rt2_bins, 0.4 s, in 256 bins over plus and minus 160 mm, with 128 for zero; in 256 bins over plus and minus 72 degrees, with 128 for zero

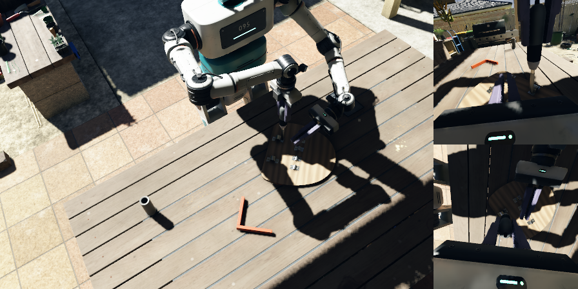R 414 -6 182, 0 0 -100, 100 -1 0, 31. L 489 -3 90, -1 -97 -25, -100 1 0, 10. Base. Camera 1113 -584 1287, -54 21 -81, 51 85 -12

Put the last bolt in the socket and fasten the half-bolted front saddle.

0 129 129 127 128 128 128 212 128 128 128 128 128 128 235 128 128 128
